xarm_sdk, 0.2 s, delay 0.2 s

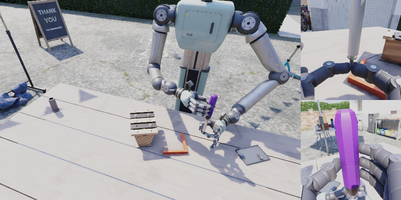R 528 134 285, 42 91 2, 91 -42 1, 21, tips 0 -21 145, 23 18 146, 0 18 146, -23 18 146. L 533 140 119, 78 -63 0, -63 -78 0, 0, tips 0 9 130, 23 -78 145, 0 -8 131, -23 -78 145. Base. Camera 1213 66 807, -75 -24 -61, -33 94 3
right.set_servo_cartesian([528.0, 133.7, 285.3, 31.8, -88.8, -146.7])
right.set_gripper_position(144)
right.move_thumb(0.0, -21.3, 144.6)
right.move_index(23.0, 17.9, 146.0)
right.move_middle(0.0, 17.8, 146.2)
right.move_ring(-23.0, 17.8, 146.3)
left.set_servo_cartesian([533.2, 140.1, 119.2, 123.2, -89.9, 17.9])
left.set_gripper_position(0)
left.move_thumb(0.0, 9.1, 129.6)
left.move_index(23.0, -77.9, 145.1)
left.move_middle(0.0, -7.7, 130.8)
left.move_ring(-23.0, -77.5, 144.8)
base.move(0.0, 0.0, 0.0)

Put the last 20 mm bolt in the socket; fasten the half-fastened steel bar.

right.set_servo_cartesian([530.0, 131.9, 285.3, 13.7, -88.7, -125.6])
right.set_gripper_position(44)
right.move_thumb(0.0, 9.4, 129.6)
right.move_index(23.0, 0.9, 139.6)
right.move_middle(0.0, -0.8, 139.2)
right.move_ring(-23.0, 0.3, 139.4)
left.set_servo_cartesian([535.0, 140.1, 119.4, 155.0, -89.9, -13.9])
left.move_thumb(0.0, -9.9, 112.6)
left.move_index(23.0, -77.9, 145.2)
left.move_middle(0.0, 19.3, 109.0)
left.move_ring(-23.0, -78.2, 145.0)
base.move(-0.2, 0.0, 0.0)
